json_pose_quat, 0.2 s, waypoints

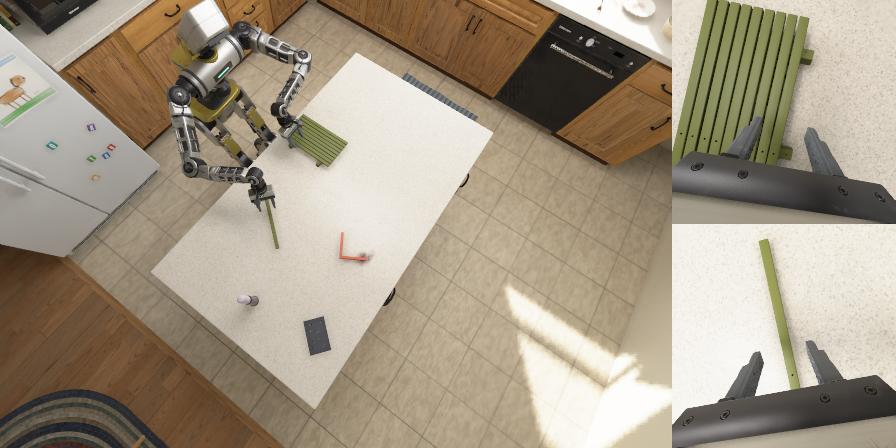R 558 -359 71, 25 -23 -94, -66 -75 0, 60. L 475 25 89, 37 6 -93, -5 -99 -9, 60. Base. Camera 1067 -610 1364, -13 27 -95, 84 54 4
{"right": {"position": [0.558, -0.359, 0.071], "rotation": [0.062, 0.922, -0.348, 0.161], "gripper": 0.060}, "left": {"position": [0.475, 0.025, 0.089], "rotation": [0.039, -0.981, 0.034, -0.187], "gripper": 0.060}, "base": [0.000, 0.000, 0.000]}

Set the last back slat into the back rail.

{"left": {"position": [0.472, 0.027, 0.093], "rotation": [0.005, -0.979, 0.031, -0.203]}}
